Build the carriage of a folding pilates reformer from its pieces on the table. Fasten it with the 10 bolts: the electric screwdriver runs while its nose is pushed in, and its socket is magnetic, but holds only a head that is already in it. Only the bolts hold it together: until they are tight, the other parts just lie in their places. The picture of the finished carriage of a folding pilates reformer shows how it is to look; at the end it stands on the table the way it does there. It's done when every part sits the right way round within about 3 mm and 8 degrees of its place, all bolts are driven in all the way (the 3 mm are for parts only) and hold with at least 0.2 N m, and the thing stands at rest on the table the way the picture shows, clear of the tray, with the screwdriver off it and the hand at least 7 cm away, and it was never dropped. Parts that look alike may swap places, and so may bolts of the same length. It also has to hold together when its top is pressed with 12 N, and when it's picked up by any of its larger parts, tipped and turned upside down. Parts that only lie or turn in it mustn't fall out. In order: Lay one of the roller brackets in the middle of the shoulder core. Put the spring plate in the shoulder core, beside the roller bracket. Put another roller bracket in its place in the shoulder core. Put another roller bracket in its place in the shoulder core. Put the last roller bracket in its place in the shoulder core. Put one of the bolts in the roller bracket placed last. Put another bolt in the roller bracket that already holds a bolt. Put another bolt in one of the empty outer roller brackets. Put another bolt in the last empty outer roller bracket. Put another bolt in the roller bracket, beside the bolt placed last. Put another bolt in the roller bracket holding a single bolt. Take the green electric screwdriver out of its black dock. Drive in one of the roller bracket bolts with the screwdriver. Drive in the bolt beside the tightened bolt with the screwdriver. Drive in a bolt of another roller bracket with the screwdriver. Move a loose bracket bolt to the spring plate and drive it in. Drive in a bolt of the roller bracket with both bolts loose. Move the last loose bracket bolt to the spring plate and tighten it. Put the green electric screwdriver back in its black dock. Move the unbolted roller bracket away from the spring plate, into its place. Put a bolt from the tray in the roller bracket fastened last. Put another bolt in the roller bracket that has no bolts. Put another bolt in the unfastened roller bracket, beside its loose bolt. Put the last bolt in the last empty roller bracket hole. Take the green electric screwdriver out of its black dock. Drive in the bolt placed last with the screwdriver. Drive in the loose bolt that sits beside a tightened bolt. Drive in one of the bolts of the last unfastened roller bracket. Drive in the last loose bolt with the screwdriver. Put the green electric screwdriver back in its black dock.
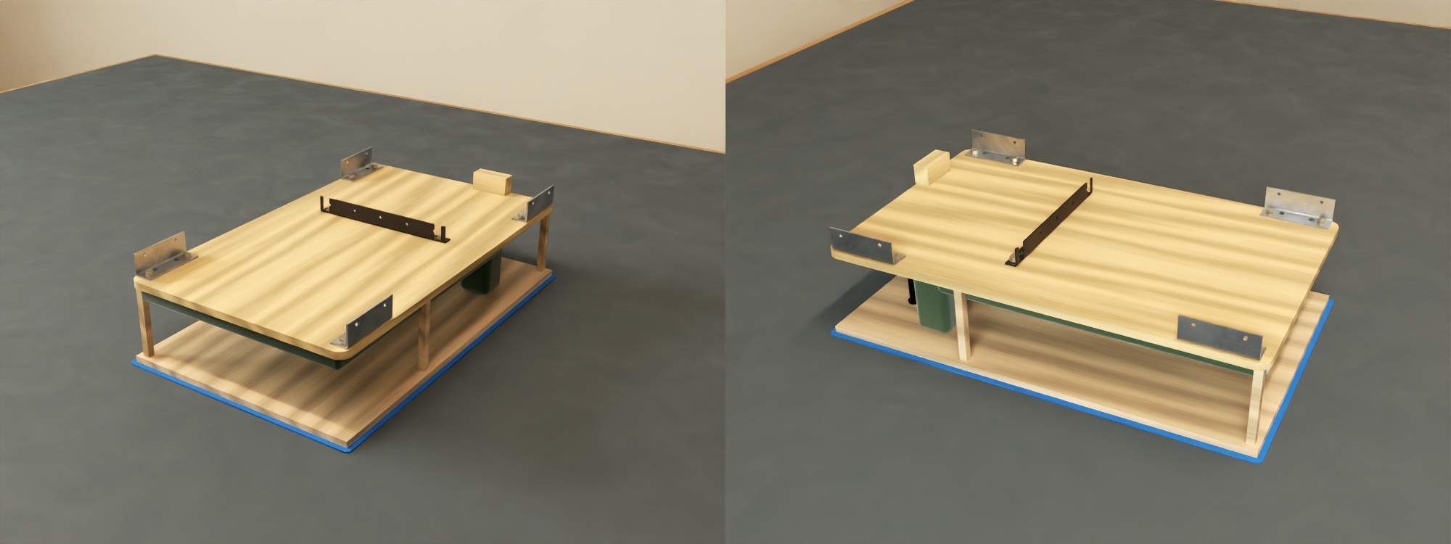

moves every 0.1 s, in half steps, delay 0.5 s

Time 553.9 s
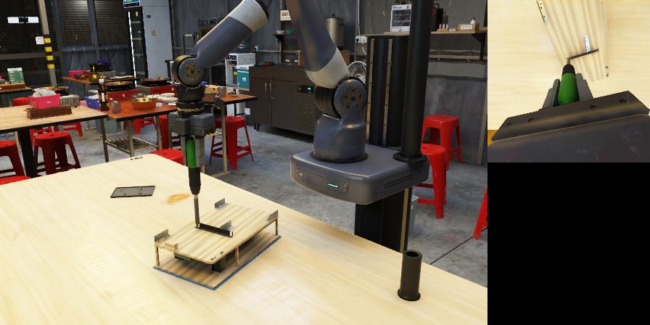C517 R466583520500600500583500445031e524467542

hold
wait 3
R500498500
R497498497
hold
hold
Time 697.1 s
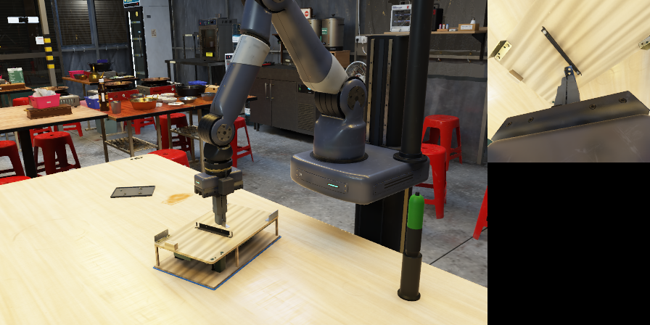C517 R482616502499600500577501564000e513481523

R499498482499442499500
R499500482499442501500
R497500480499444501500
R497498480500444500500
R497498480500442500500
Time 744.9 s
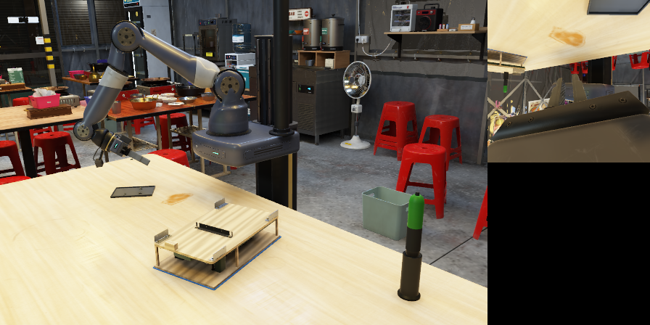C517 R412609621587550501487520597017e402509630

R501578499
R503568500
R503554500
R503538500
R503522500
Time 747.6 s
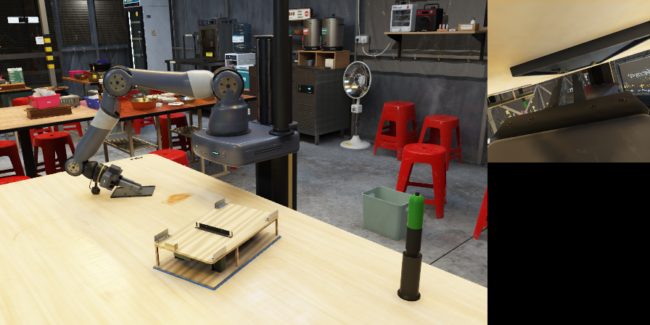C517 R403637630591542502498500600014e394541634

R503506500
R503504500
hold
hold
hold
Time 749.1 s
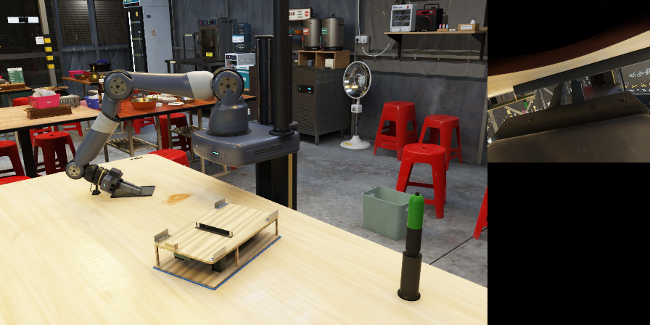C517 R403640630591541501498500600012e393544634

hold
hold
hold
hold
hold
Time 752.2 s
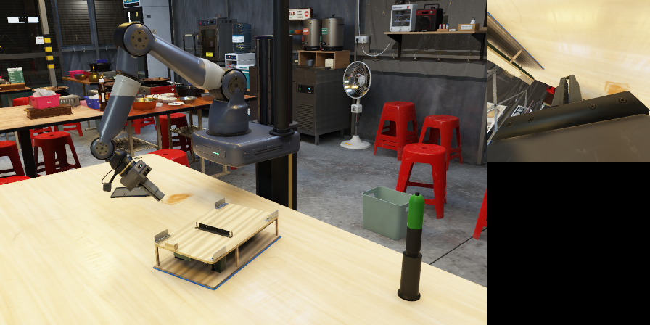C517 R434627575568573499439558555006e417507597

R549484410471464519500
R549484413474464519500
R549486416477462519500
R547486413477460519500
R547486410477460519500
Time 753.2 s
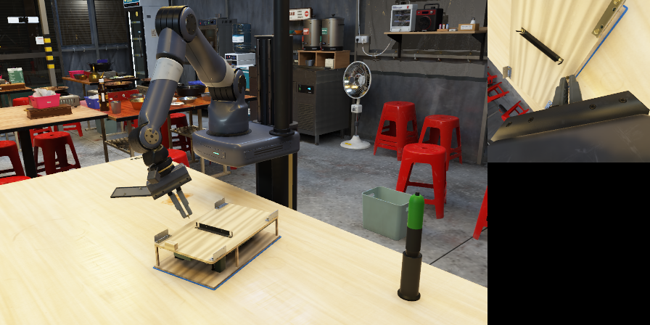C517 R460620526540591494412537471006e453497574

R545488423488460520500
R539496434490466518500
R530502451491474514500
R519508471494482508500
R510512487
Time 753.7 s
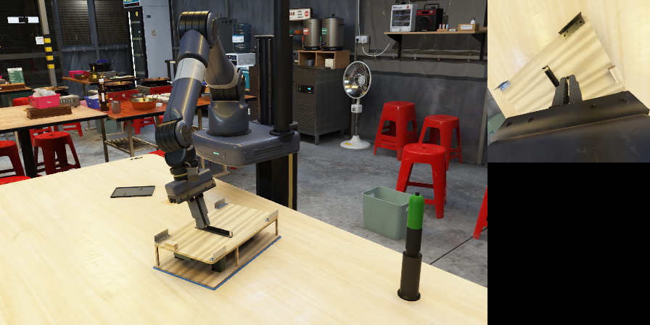C517 R475616498524597492428512432006e471503565

R503510497499498501500
R499506501
R500504503
R499504504
hold
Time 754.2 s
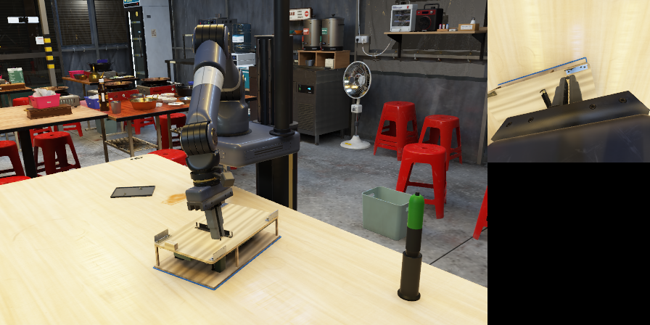C517 R482617486515598491444500417006e478510561

R500498503
hold
hold
hold
hold
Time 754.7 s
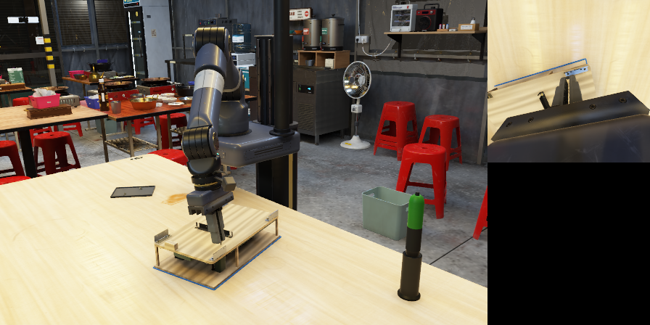C517 R482619486514599490444500417006e478512560

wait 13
R500500503
R500502503
R500506503
R500508503
R501508501
R501508501
R501510501
R501508501499500499500
R500506503
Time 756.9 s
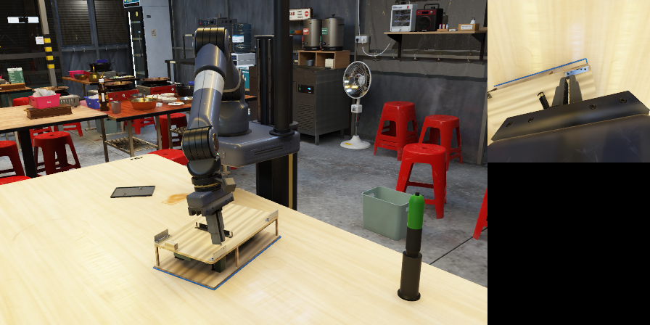C517 R482620486514599490444500417006e478512560

R499506504
R500508503
R500506503
R500504503
R500504500
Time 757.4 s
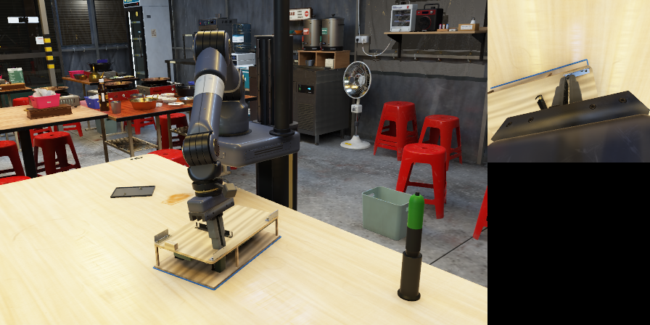C517 R482623486515598490444500417006e478514559

hold
R500498503
hold
hold
hold
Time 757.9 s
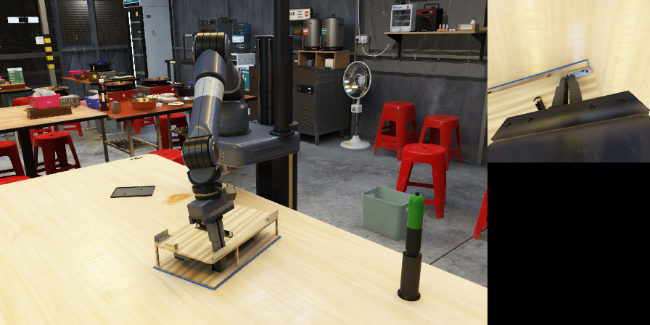C517 R482625486515598490444500417006e478515559

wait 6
R499500501
R499504501
hold
hold
hold
hold
hold
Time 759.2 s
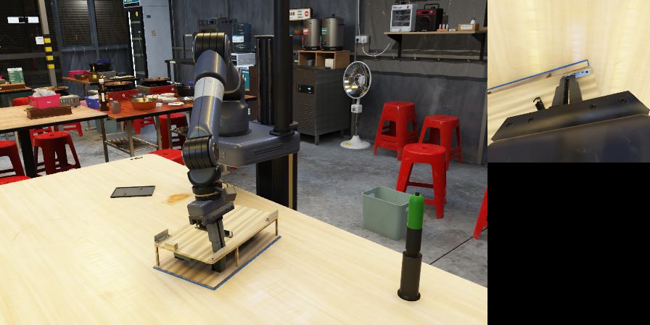C517 R482625486515598490444500417006e478515559

hold
hold
hold
hold
R500504506
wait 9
R501500504
R500498503501500501515
R500498503501500501505
hold
hold
R501498501500500500504
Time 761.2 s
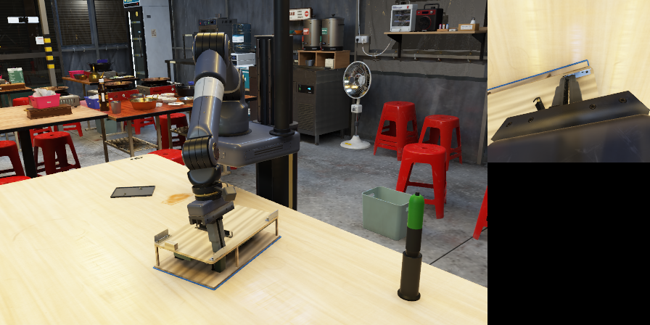C517 R482625486515598489444499417006e478515559

hold
R500498503
R499496504
hold
R497492503
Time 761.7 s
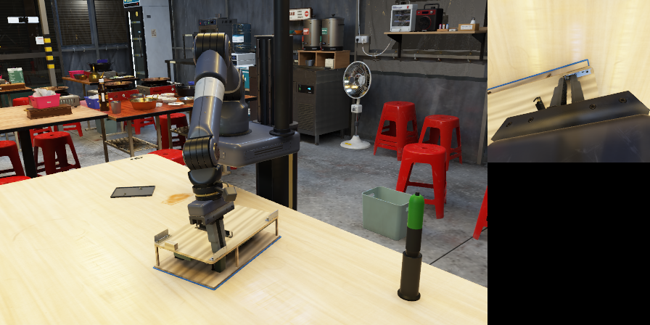C517 R482625486514598490444500417012e478515559

R496490504499500499505
hold
R500496503500500500497
hold
hold
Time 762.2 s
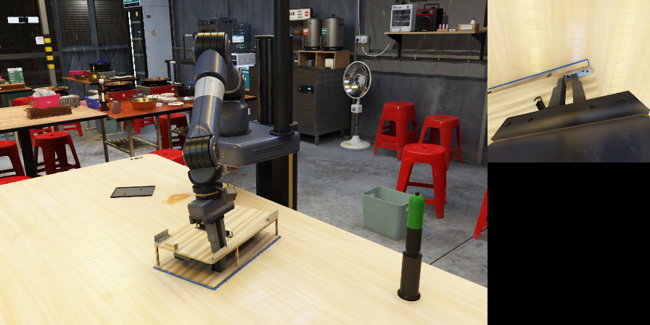C517 R482625487514598490444500417015e478515559

R499498501
hold
hold
hold
hold
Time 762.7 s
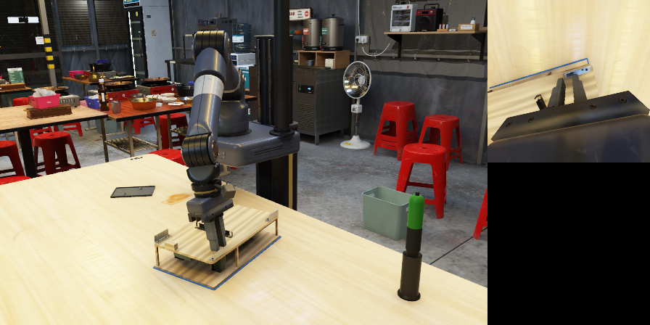C517 R482624487515598490444500417017e478514559

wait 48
R500496503
R501492501
R501488501
R501484501
R496480510501504499500
R490480521501510496500
R480482539500518492500
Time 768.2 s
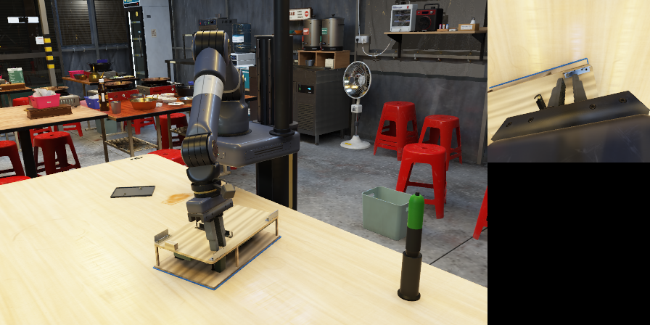C517 R482623487515598490444500417017e478514559

R471486559502528487500
R464492574506534483500
R458500586509540480500
R455502591509542480500
R455498588509542480500
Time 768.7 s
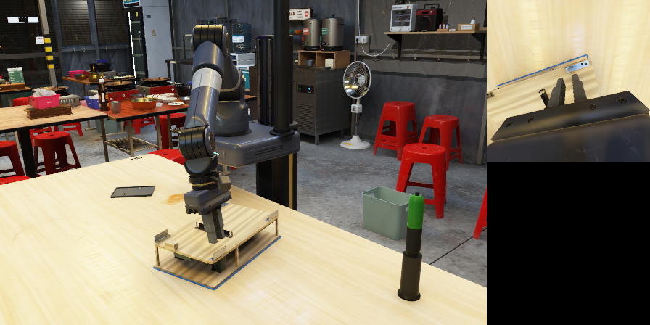C517 R480619491517598489438502422017e476508562

R453496587512542478500
R455494586513540479500
R455494588513540479500
R453496590516540479500
R452498588517538478500
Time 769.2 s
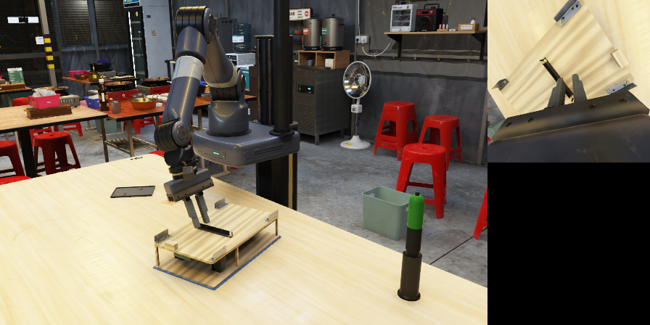C517 R469619511529595487417518447017e467498569

R455498583517538478500
R458498583519538479500
R458500588520538478500
R458498591522536476500
R460496591523534478500
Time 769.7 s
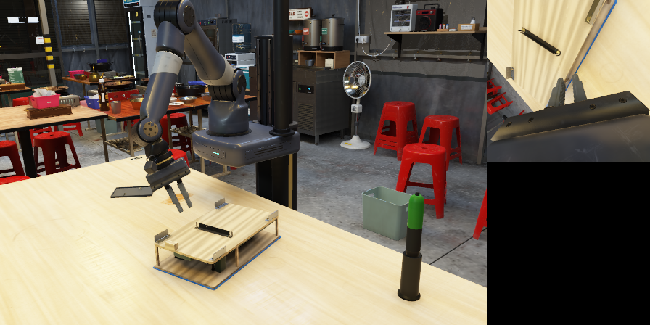C517 R455618538544589485410543490017e448491581

R462494593523534478500
R460494591524534476500
R456496590527534476500
R455498588527532476500
R452498588527530476500
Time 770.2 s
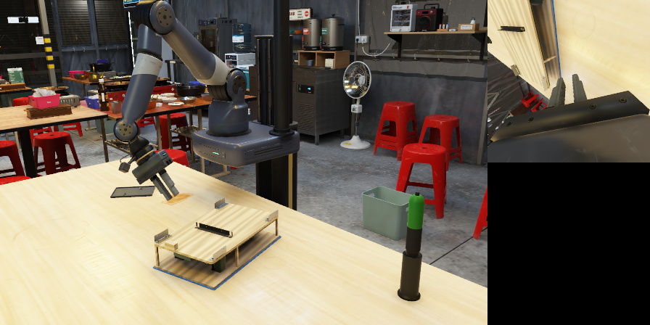C517 R444618559555581483423558526017e435492590

R452496586529528478500
R448496584530528476500
R449498583530528476500
R452502583533528476500
R456502581533526476500
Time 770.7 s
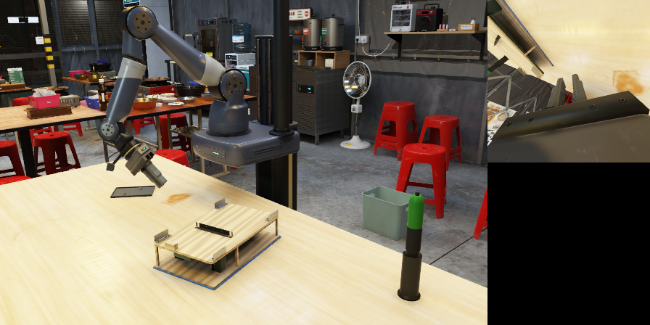C517 R433617584567572481451562562017e419495607

R458498580533524476500
R456494584533524476500
R453496590534522475500
R452498591534520475500
R456502584533518476500
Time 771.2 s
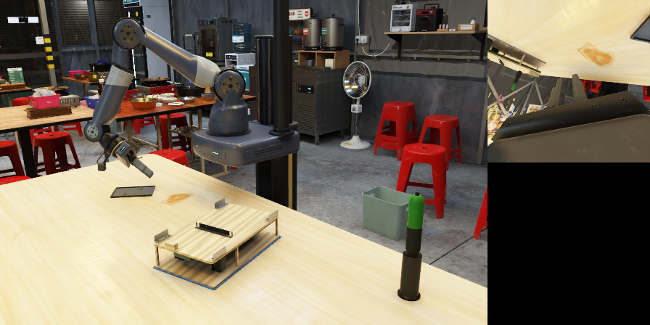C517 R419616607577561479486548587017e407502624

R462510573530516479500
R469524555524512485500
R480540534516506490500
R491556517509502494500
R501566504
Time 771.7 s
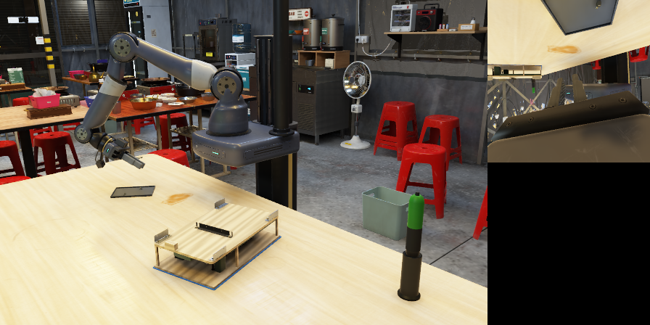C517 R405616633586547478516515598017e398516645

R506560500
R504548499
R503532500
R503518500
R501508501
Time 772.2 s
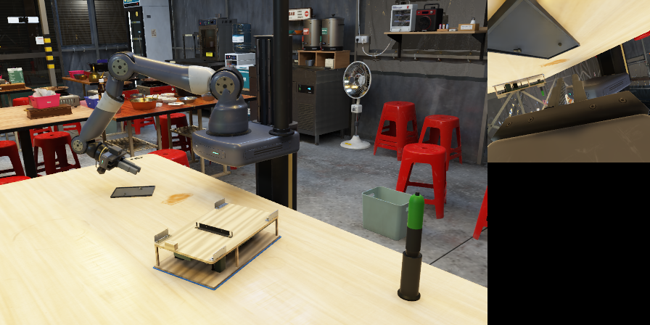C517 R400626642588541479524500597017e395530651

R500504500
R501502499
hold
hold
hold
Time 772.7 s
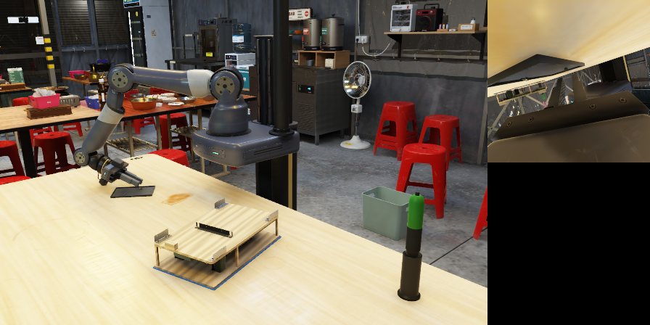C517 R401636642588542479523500597017e393540651

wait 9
R501500501500500500497
R501504501
R501508501500500500496
R501510501
R501510501
R501508501
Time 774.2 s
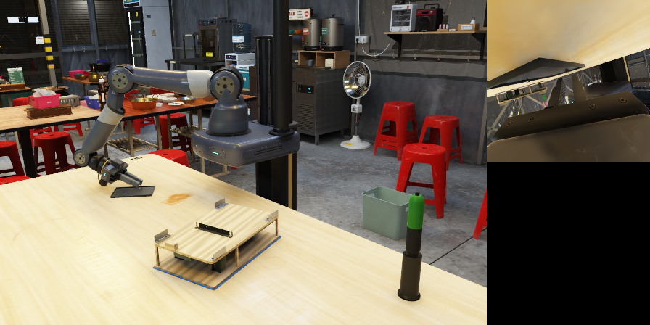C517 R401637642588542479523500597017e393541651

R503508500
R503506500
R501504499
hold
hold
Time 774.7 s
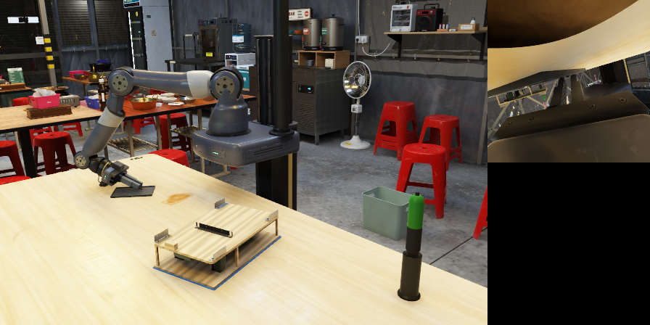C517 R401639642588542479523500597012e393543651

hold
hold
hold
hold
hold
hold
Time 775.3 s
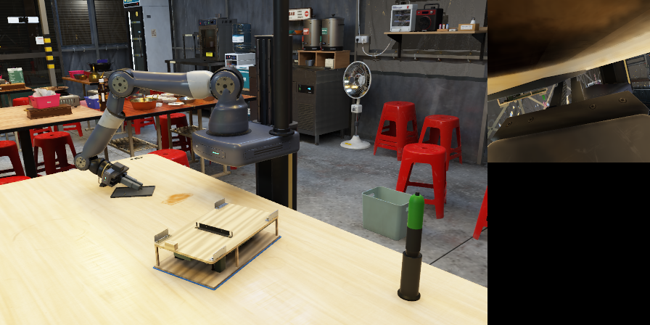C517 R401640642589541479523500597012e393544651

R503504500
hold
hold
R501504501
hold
hold
hold
hold
hold
R501504499500498503489
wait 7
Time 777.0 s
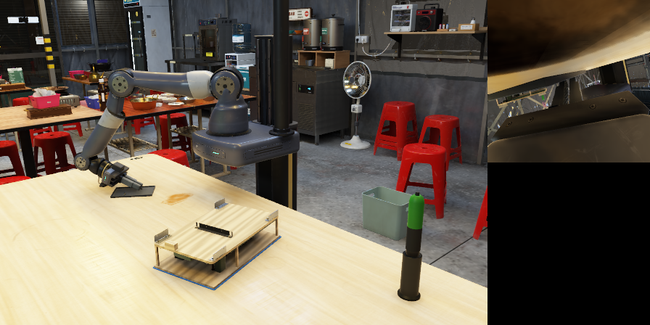C517 R401640642589541479523500597007e393544651

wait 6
R503500500
R503494500
R503484500
R504476496499500501500
R507474485493498504500
R516478468486494508500
R526482447480488514500
R536486431474484519500
R544486419469482522500
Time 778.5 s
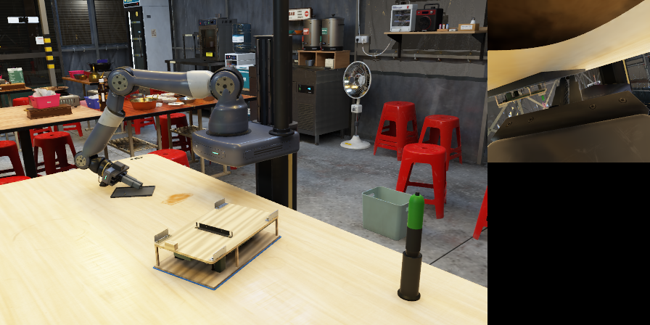C517 R401639642588542479523500597006e393542651

R547486413467480524500
R545488414466478525500
R544488416466478525500
R544488416467478524500
R545490412467476524500
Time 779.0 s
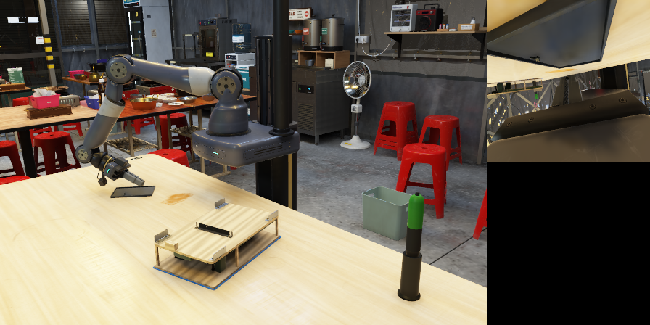C517 R406633631585548480513517598006e394530643

R545490412469474522500
R542490412470472524500
R542490412470472524500
R542492412471472522500
R541492410473470524500
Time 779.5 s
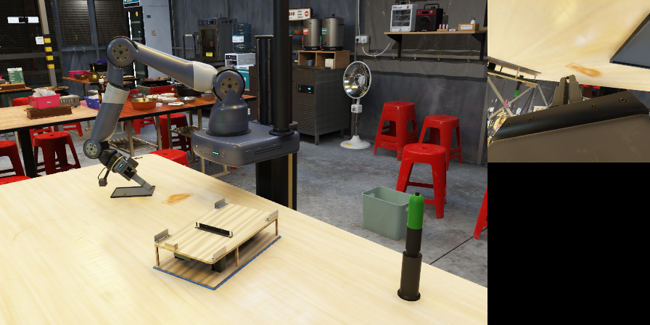C517 R418630607577561481486546587006e401515625

R541490407473468524500
R541490410474468522500
R541490413476468521500
R541486413476468521500
R541486413477466522500
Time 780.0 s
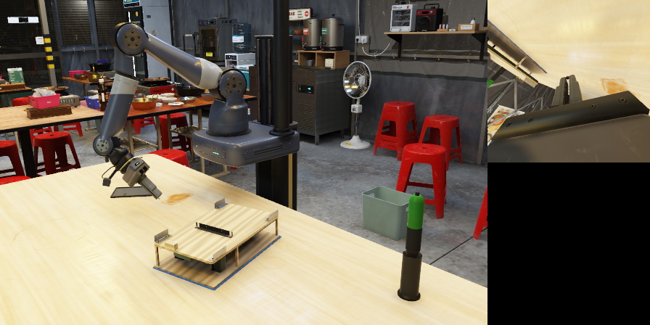C517 R431628580567572482449561561006e416504601

R540488411477466522500
R540490411478464521500
R538488413481464521500
R538484410481464521500
R539486414481462521500
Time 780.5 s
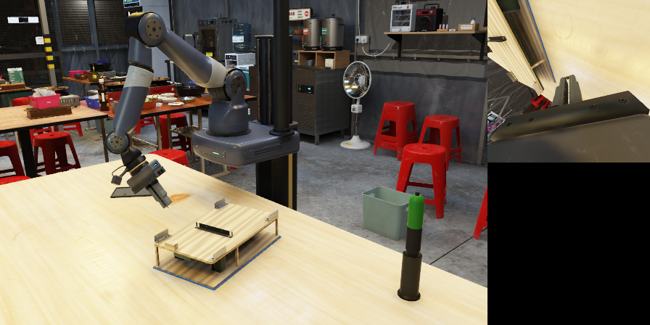C517 R443625555555582484422558526006e433498586

R541488416483462522500
R539488417484462521500
R539486414486460520500
R542486414488460520500
R544484413488460520500
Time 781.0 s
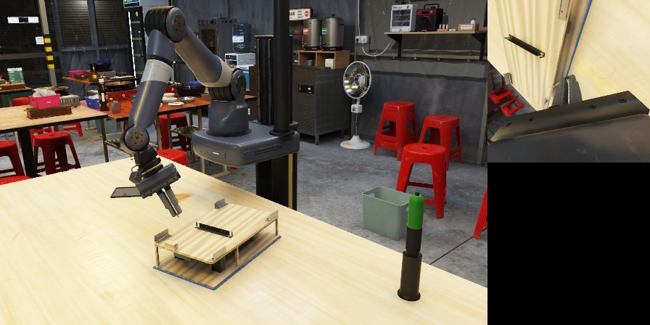C517 R452622532544589486410543491006e447497578

R542484409488460520500
R538484410491460520500
R538488416493462518500
R534494428493466515500
R526500447496472513500
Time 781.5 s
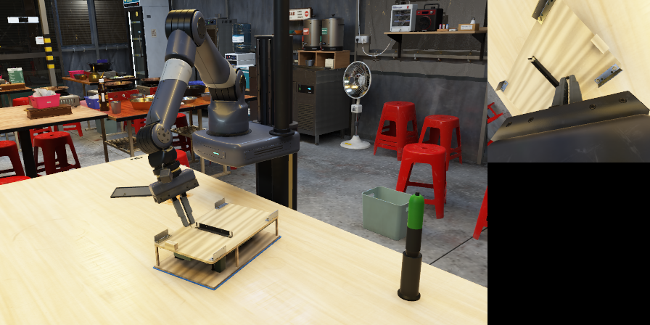C517 R465618505530595488417520448006e464502567

R519506465496480510500
R509510483497490506500
R503512494499496501500
R501508501
R501506504
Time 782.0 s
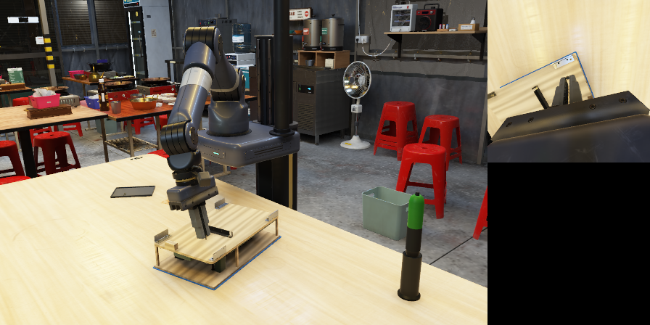C517 R474616484518598490436504423006e473513560

hold
R500500503
hold
hold
hold
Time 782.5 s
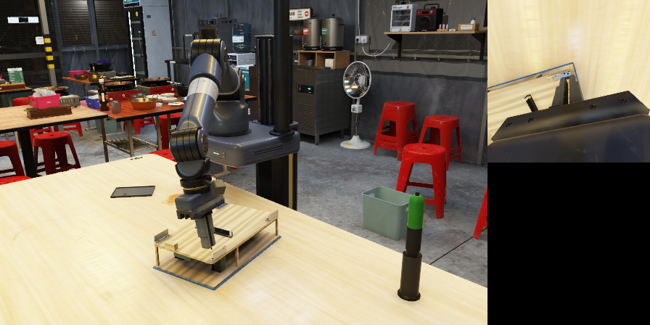C517 R477619478515598490444500417006e475519558

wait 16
R500500503
R500504503
R500506503
R500506503
R500508503
R500510503
R499510501
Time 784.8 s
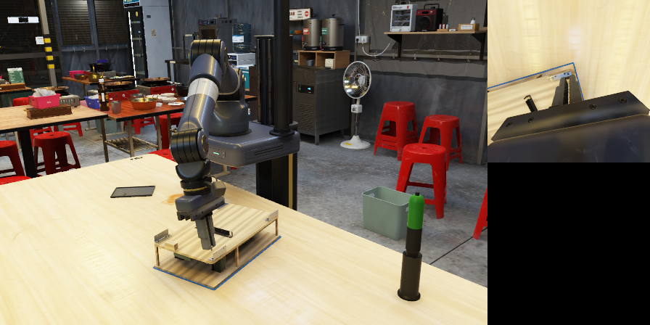C517 R477619479515598490444500417006e475519557

R499508501
R500508503
R500508503
R501508501
R501506501
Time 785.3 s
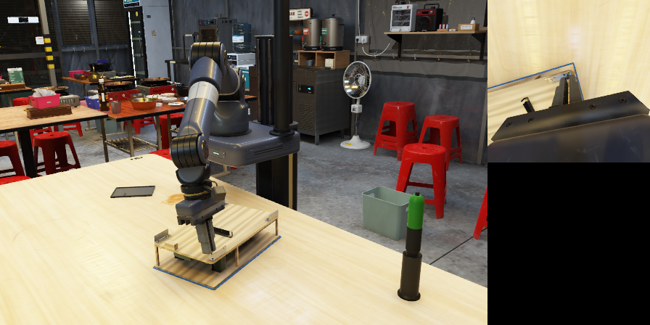C517 R477622479515598490444500417006e475522557

R500498503
hold
hold
hold
hold
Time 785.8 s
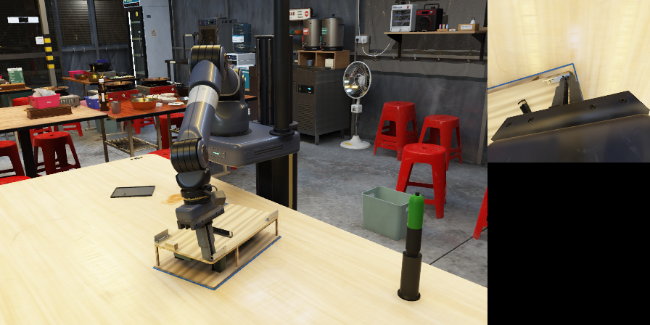C517 R477624478515598490444500417006e475523556

hold
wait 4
R503498503
R503496503
hold
R500498503
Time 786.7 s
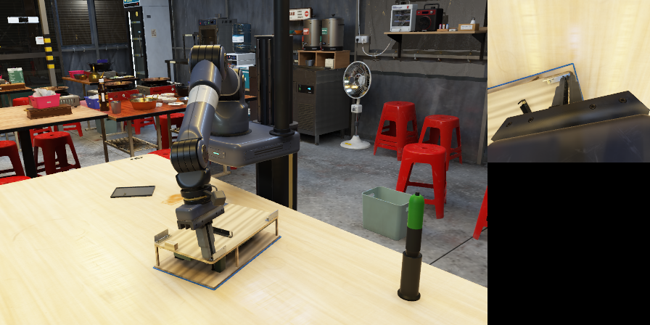C517 R477624479515598490444500417006e475523556

R501502501
R501504501
R501506501
R500504503
R500502503
hold
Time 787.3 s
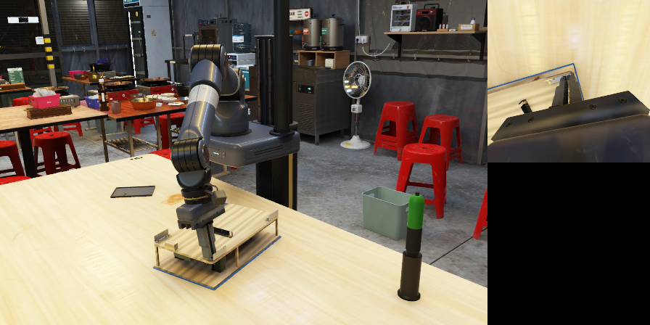C517 R477624479515598490444500417006e475523556

R500498503
hold
hold
hold
hold
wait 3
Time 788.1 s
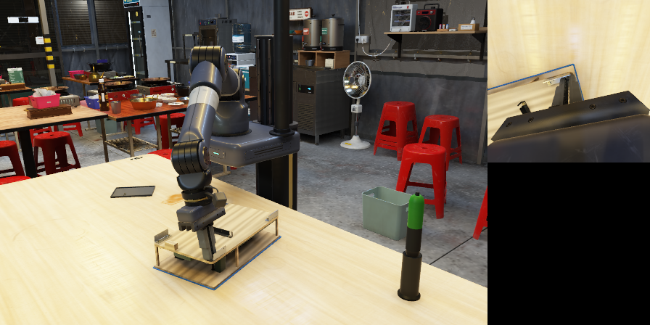C517 R477625479515598490444500417006e475523556

hold
hold
R499500504
R497502506
R496502504
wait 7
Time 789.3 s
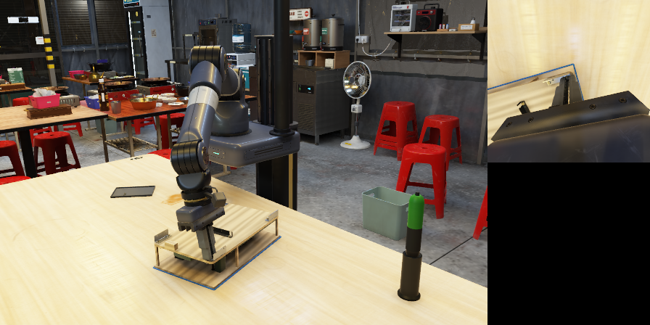C517 R477625479515598490444500417006e475523556

R500502503
R503502503
hold
R503502503
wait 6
R503500503
